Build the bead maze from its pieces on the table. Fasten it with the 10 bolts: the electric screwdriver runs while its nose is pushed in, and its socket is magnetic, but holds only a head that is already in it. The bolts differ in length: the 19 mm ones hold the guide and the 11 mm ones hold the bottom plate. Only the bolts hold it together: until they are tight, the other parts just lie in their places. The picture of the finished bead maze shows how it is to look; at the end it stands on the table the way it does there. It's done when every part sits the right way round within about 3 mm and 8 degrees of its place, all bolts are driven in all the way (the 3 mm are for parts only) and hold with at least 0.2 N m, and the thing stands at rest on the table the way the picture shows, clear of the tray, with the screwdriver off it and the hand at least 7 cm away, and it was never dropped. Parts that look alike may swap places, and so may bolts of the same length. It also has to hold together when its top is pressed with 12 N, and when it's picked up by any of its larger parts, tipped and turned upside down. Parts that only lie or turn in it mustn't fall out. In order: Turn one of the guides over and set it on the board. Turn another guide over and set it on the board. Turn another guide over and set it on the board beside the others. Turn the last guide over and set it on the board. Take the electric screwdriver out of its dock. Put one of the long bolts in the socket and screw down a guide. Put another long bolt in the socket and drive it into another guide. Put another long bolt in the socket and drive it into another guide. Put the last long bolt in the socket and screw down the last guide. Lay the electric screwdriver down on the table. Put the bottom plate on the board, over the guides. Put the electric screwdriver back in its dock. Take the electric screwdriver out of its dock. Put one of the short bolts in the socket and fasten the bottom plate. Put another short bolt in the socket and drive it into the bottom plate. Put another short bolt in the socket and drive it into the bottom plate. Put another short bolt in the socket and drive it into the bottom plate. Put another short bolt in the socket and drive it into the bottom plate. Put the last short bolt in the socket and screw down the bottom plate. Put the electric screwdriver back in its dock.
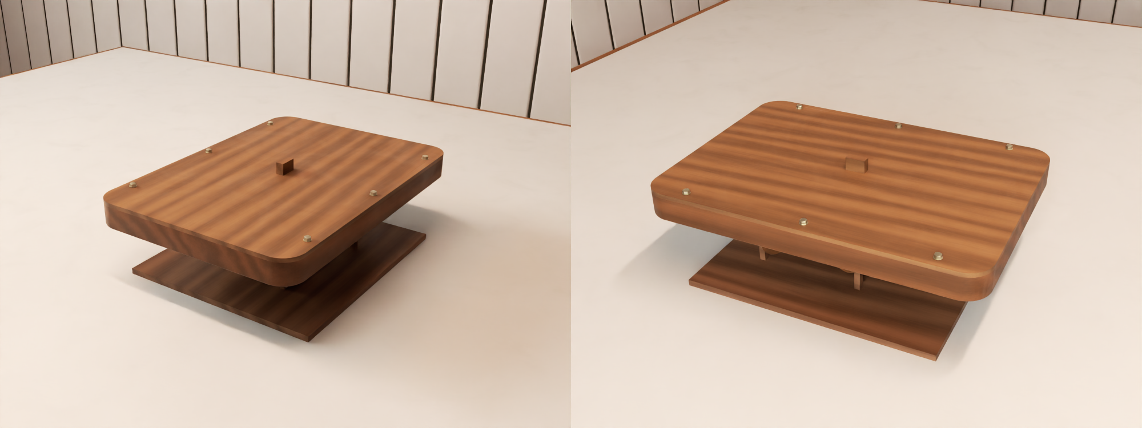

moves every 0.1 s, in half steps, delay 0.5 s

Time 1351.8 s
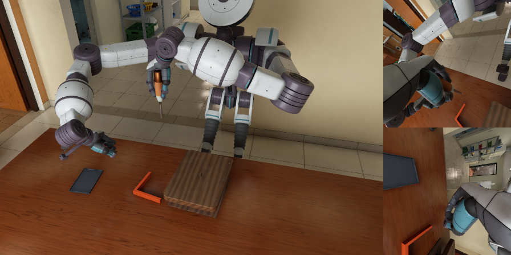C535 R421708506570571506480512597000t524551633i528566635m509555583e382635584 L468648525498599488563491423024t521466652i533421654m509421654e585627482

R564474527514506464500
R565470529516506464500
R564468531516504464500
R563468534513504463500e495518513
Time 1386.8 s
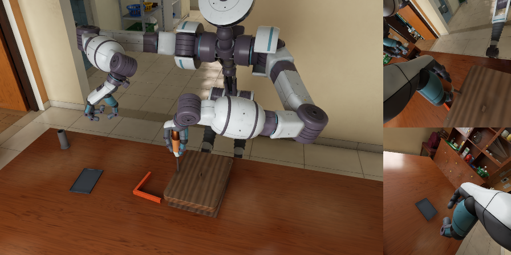C535 R407677523501600500403501476017t524532634i526584635m509554593e373624628 L484693492500599490561492421024t522466653i534421654m509422654e605660485

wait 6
L500502500
L500498500
L500490500
L500480500
L497462499500498500500
L491452495500496500500
L475454485500492500500
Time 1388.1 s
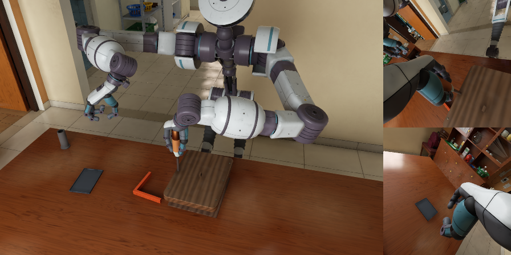C535 R407677523501600500403501476017t524532634i526584635m509554593e373624628 L484693492500599490561492421024t522466653i534421654m509422654e605660485

L455466471502488499500
L431482453502480499500t501476492
L417492442502476499500
L409498439500474500500
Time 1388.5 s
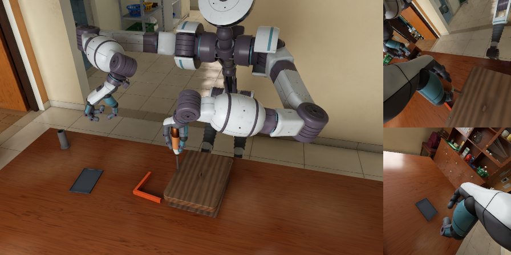C535 R407677523501600500403501476017t524532634i526584635m509554593e373624628 L484688491500599490562492422024t522465653i534421654m509421654e604658484

L406500439498472501500m499511495
L406500439498472501500
L408498438498470501500
L408500438498470501500
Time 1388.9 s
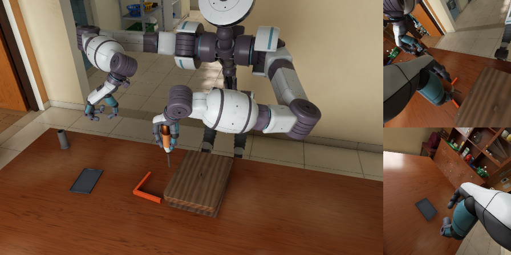C535 R407677523500600500403500476017t524532634i526584635m509554593e373624628 L474683484502600491570493429024t522465653i534421654m509421654e596654483

L408500438496470502500t502477493
L408500438494470501500
L409500439494470501500
L414500446494472501500
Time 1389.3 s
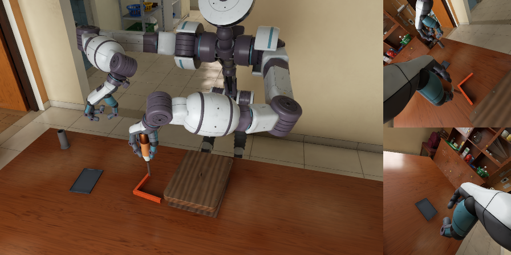C535 R407677523500600500403500476017t524532634i526584635m509554593e373624628 L455683472504600493582493443024t522465652i534421654m508422654e579651483

L427498453494476501500e423464528
L445498464494482501500e444458522
L466496474495488503500e467464514
L485498487496494502500
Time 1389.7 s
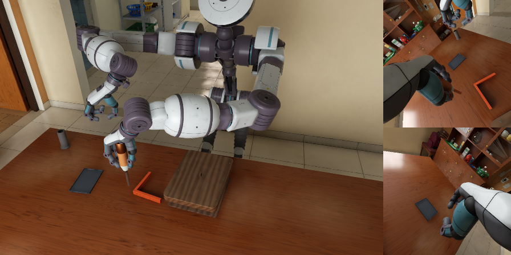C535 R407677523500600500403500476017t524532634i526584635m509554593e373624628 L436683459507600494592491462024t522465653i534421654m508422654e561646487

hold
hold
hold
hold
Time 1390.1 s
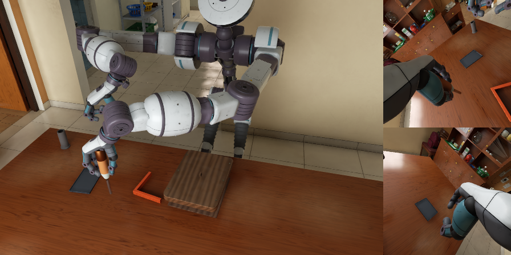C535 R406677523501600500403501476017t524532634i526584635m509554593e373624628 L423684450508599493597490476024t522465653i534421654m508422654e544639492

hold
hold
hold
hold
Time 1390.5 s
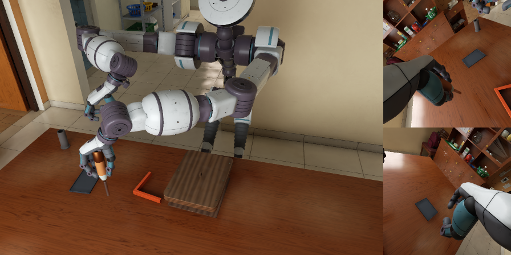C535 R407677523500600500403501476017t524532634i526584635m509554593e373624628 L422684449508599492597491478024t522465653i534421654m508422654e542637493

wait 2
Li497512496
hold
B500500496
Lt501477493 B500500487
B500500474
B500500460
B500500448
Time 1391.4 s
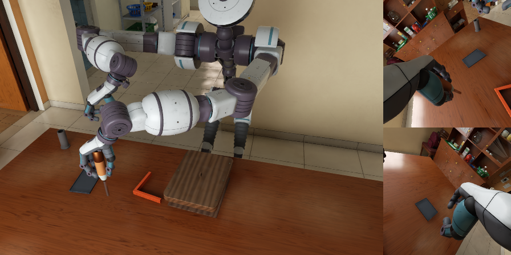C535 R407677523501600500403501476017t524532634i526584635m509554593e373624628 L422684449508599492597491478024t522465653i534421654m508422654e542637493

B500500438
B500500430
L501496502 B500500424
B500500420
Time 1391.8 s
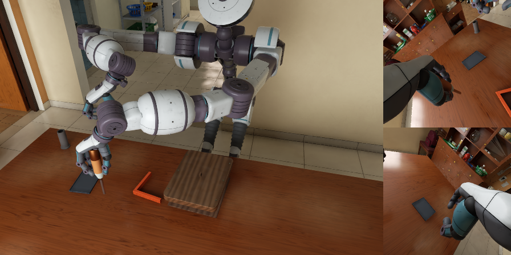C535 R403677527500600500402500479017t524532634i526584635m509554593e373624634 L416684453507599492596491475024t521465653i533421654m508422654e537637493

B500500419
B500500421
B500500425
B500500430
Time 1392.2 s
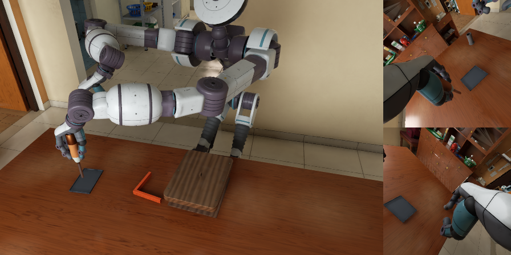C535 R387677554501600500400501496017t524532634i526584635m509554593e375624663 L387684478506599491591491459024t521465653i533421654m508422654e513637498

B500500438
B500500449
B500500461
B500500474
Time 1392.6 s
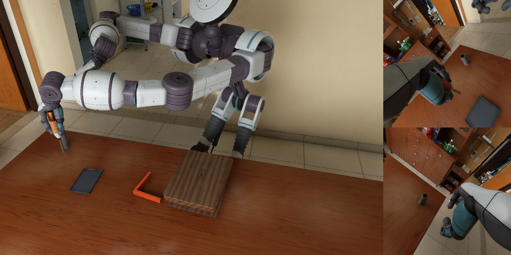C535 R372677592501600500402501519017t524532634i526584635m509554593e385624702 L355684519504599490579490440024t521465653i533421654m508422654e483637509

B500500487
hold
Lt501477493
hold
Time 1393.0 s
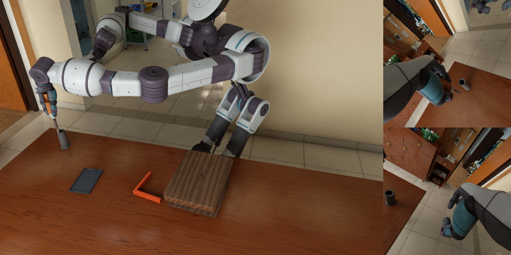C535 R367677625501600499407501536017t524532634i526584635m509554593e400624730 L338684556502599489567490426024t521465653i533421654m508422654e461637523

hold
hold
hold
hold
